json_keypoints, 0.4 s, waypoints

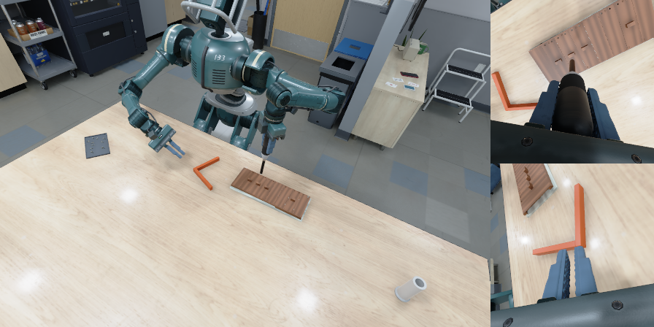R 433 82 851, -18 75 -63, 88 -16 -44, 8. L 337 411 995, 2 -1 -100, 63 78 0, 33. Base. Camera 1007 639 1612, -64 -29 -71, -49 87 9
{"right": {"points": [453.9, -8.9, 926.8, 420.3, 84.0, 857.1, 445.1, 79.5, 844.8]}, "left": {"points": [334.7, 412.3, 1114.6, 353.6, 431.1, 994.7, 320.7, 390.2, 994.6]}, "base": [0.0, 0.0, 0.000]}

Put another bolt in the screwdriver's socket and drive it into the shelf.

{"right": {"points": [483.0, -85.0, 945.5, 450.8, -3.6, 862.2, 470.6, -17.4, 846.1]}, "left": {"points": [311.5, 494.7, 1103.9, 319.2, 502.3, 984.0, 306.8, 486.3, 983.9]}, "base": [0.1, -0.1, 0.000]}
